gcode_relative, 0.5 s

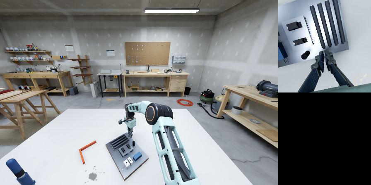R 628 214 64, -2 3 -100, 78 63 0, 6. Base. Camera 13 135 721, 93 0 -37, 0 -100 0

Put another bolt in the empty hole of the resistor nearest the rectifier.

G91 G1 X-1.8 Y2.6 Z-12.9 A0.0 B0.0 C0.0 S0.0
